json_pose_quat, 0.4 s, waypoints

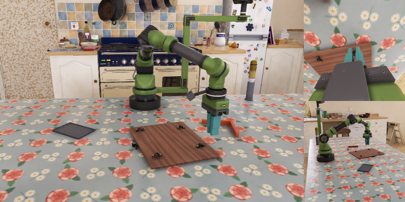R 489 206 70, 0 1 -100, 97 22 1, 12. Camera 1259 -83 433, -95 9 -31, 9 100 1
{"arm": {"position": [0.489, 0.206, 0.070], "rotation": [0.002, -0.623, -0.783, -0.005], "gripper": 0.012}}

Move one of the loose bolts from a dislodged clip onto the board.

{"arm": {"position": [0.492, 0.201, 0.046], "rotation": [0.000, -0.626, -0.780, -0.001]}}
